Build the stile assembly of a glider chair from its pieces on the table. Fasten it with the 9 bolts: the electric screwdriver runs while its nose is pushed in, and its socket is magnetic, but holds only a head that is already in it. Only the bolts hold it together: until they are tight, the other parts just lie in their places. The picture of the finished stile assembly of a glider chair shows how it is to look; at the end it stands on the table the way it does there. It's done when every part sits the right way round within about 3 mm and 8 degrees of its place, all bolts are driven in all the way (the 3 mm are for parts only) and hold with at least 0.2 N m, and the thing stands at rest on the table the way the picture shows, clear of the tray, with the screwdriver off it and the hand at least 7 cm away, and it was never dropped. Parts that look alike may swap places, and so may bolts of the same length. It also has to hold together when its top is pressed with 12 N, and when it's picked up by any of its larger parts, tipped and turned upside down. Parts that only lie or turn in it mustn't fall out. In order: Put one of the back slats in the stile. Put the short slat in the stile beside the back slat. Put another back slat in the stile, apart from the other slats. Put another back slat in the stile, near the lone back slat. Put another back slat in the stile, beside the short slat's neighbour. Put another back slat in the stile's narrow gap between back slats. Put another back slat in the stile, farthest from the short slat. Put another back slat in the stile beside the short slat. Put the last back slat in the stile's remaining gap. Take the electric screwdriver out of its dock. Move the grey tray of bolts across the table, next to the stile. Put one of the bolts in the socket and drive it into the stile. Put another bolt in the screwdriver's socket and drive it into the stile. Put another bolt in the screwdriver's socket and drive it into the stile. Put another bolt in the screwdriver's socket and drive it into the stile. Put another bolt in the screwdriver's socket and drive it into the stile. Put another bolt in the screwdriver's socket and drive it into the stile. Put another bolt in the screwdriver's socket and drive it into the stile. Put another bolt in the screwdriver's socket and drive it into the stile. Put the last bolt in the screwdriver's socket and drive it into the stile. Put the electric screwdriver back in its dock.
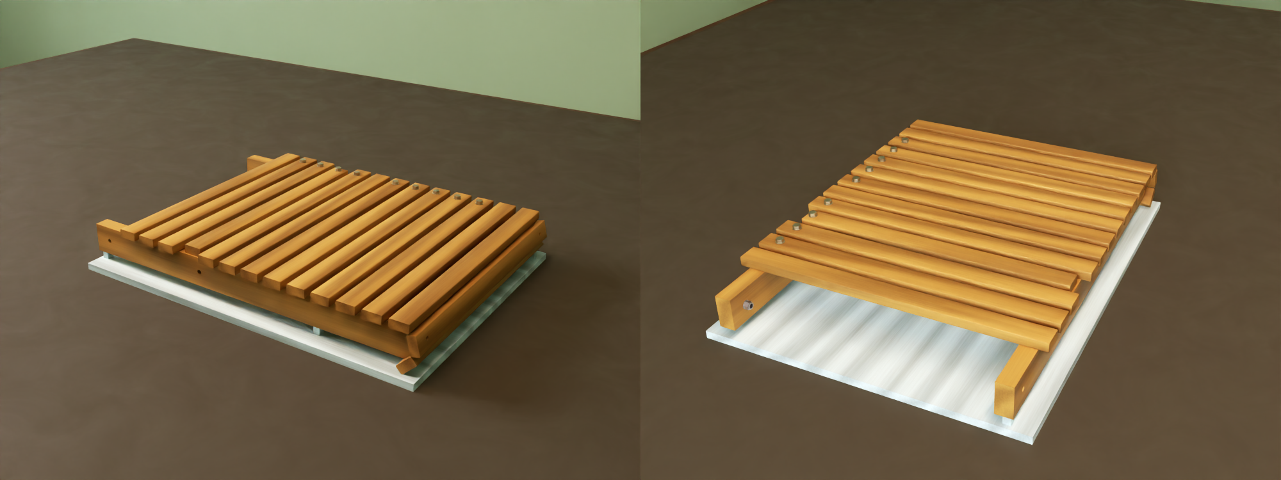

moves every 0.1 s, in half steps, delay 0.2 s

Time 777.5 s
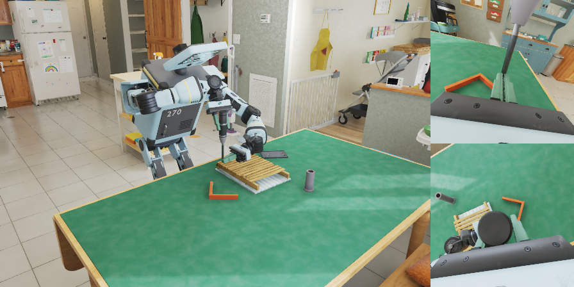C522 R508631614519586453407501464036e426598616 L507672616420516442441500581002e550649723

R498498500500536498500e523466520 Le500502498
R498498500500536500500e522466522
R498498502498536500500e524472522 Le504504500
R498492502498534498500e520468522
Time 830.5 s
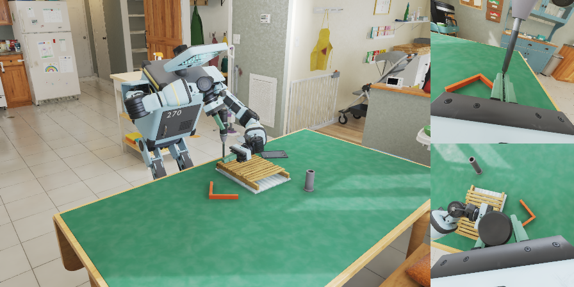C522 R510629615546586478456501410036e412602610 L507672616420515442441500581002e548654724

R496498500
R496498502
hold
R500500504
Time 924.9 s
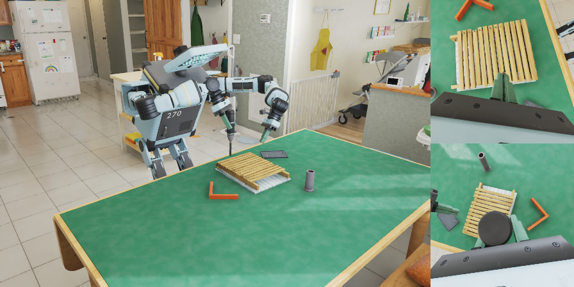C522 R518632627546586478456501410036e421604613 L555666660452580465467520592002e573611754

R484470477 L421490432487490535500
R482474479 L425502432489490535500
R483468481 L431502431489490535500
R485472481 L431512433491492535500
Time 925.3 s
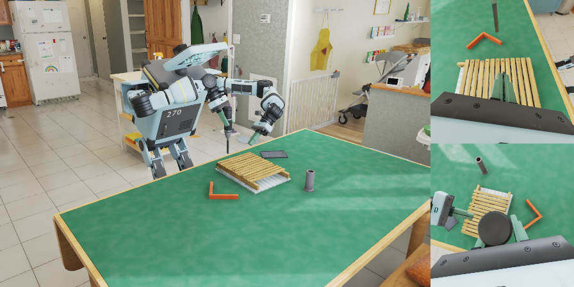C522 R514627622546586478456501410036e418601612 L540664647438564455456518588002e572616747

R485476481 L427520434491492535500e472562450
R489478483 L427524434491492535500
R489480487 L429526435492494533500
R491480489 L434522439492494531500
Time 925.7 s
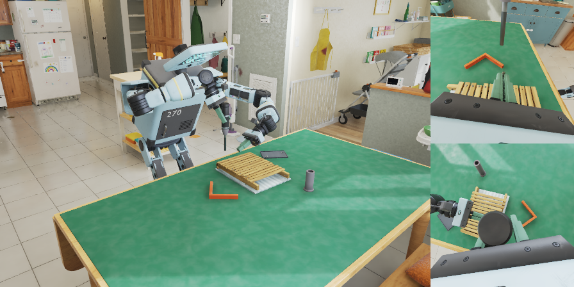C522 R511622618546586478456501410036e415599612 L524666632427543447447511584002e566629737

R493486491 L444520448492496527500
R496490494 L461514463494496522500
R498494496 L474508476497498514500
L487504489
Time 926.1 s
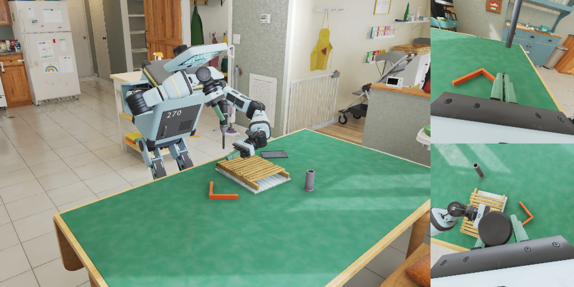C522 R509618615546586478456501410036e414598611 L509671618421520443442502581002e554646724

L494502498500500502500
hold
hold
hold
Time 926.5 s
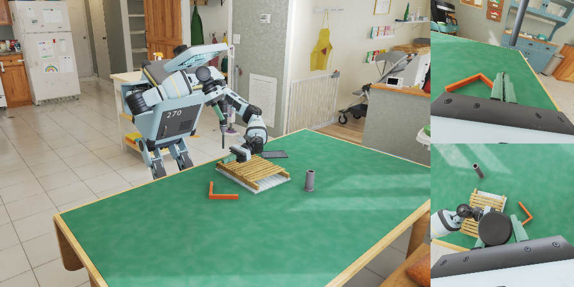C522 R509618615546586478456501410036e413598611 L507672615420516442441500581002e552647723

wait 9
R498500500
R498510500
R498520500
R500530500
R500532500
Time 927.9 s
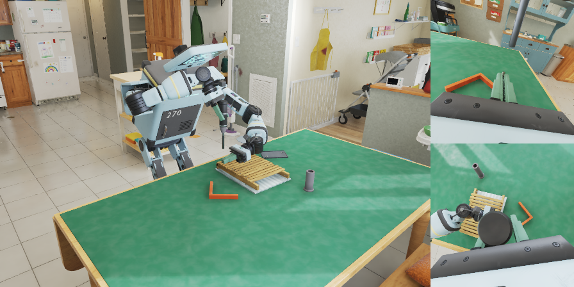C522 R509619615547586478456501410036e413598611 L507672615420516442441500581002e552647723

R500522500
R500510500
hold
hold
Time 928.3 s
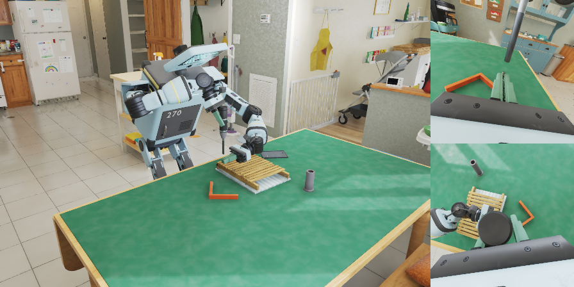C522 R509625614546586478456501410036e412602611 L507672615420516442441500581002e552647723

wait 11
R498500500
R496504500
R494510498
R496510500
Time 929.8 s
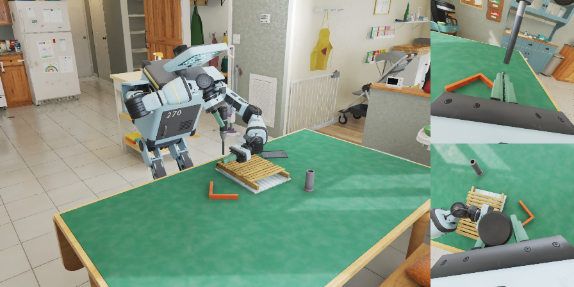C522 R509626614546586478456501410036e412602610 L507672615420516442441500581002e552647723

R498508500
R500506502
R500504500
L500498500
